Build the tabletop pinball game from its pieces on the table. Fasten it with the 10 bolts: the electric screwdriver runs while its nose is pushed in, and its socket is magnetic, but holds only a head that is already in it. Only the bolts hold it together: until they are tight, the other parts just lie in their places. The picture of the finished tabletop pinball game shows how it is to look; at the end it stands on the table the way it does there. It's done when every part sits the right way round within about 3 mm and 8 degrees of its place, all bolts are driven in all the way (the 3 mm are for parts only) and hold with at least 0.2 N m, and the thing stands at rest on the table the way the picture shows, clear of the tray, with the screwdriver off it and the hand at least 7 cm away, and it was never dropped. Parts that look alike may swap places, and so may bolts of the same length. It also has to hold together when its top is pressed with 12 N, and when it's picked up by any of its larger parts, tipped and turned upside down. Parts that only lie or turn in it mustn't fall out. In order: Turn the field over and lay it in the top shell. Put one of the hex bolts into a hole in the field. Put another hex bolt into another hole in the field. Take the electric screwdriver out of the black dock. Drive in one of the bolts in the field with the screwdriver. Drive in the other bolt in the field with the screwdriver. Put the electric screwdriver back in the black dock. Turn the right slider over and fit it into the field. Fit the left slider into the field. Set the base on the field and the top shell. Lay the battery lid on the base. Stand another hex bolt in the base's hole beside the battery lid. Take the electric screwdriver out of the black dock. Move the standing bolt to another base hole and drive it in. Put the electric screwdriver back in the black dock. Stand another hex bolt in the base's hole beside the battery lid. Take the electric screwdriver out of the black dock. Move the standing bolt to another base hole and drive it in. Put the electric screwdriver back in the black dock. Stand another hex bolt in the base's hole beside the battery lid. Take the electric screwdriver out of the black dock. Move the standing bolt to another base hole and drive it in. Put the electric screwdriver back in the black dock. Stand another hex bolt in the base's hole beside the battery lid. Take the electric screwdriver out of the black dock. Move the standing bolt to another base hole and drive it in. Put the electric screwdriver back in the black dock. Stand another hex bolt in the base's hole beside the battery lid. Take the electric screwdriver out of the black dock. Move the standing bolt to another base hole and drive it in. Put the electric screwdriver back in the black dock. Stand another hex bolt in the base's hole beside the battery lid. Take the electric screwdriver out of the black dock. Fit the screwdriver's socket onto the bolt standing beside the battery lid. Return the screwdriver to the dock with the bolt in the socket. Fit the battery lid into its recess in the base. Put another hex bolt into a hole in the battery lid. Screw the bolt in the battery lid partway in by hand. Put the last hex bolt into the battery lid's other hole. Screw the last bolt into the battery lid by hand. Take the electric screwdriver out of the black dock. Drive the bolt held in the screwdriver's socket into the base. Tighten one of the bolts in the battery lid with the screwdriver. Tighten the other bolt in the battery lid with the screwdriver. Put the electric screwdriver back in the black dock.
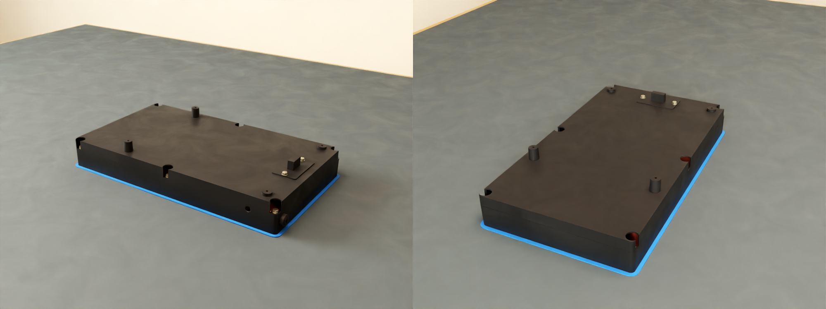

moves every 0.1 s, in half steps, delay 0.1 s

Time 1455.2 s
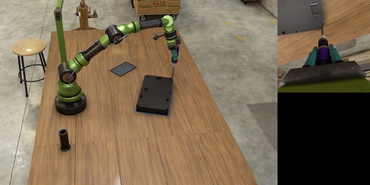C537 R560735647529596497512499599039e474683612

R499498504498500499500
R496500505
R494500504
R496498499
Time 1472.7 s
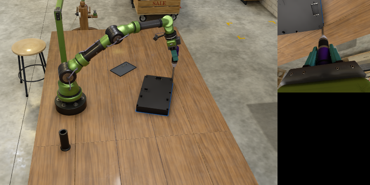C537 R560736646530595496512500599039e475683611

hold
R500504500
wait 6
R500502500
hold
R500500500
hold
hold
hold
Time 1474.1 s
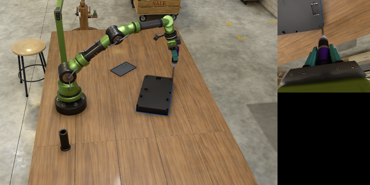C537 R560736646529596496512500599039e475683611

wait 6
R501498498
R501496498
hold
R499496497
R499498496
R499500496
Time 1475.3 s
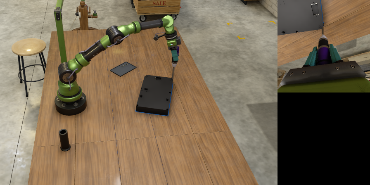C537 R560736646529596497512500599039e475683611

R499502497
hold
hold
hold
hold
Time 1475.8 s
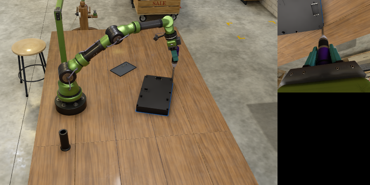C537 R560736646529596497512499599039e475683610

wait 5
R501498498
R499496497
hold
hold
R499498497
R499500497
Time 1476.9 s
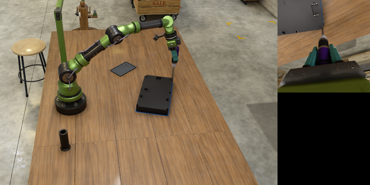C537 R560736646529596497512499599039e475683610

hold
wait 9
R500498500
R500496500
R501494498
